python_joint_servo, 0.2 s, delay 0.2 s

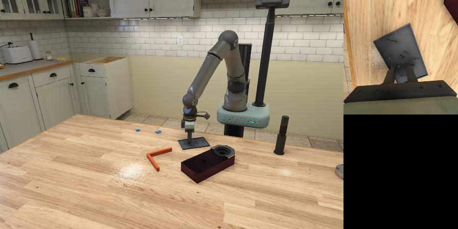R joints 8 36 -18 111 18 36 38, 485 -187 15, 0 0 -100, 97 24 0, 27. Torso joints 430. Base. Camera 1518 95 608, -87 -32 -38, -34 94 -2
arm.servo_j([0.143, 0.624, -0.318, 1.934, 0.316, 0.631, 0.661])
arm.gripper.move(0.027)
torso.move(0.430)
base.move(0.000, 0.000, 0.000)

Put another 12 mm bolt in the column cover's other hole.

arm.servo_j([0.142, 0.618, -0.319, 1.934, 0.311, 0.637, 0.656])
arm.gripper.move(0.029)
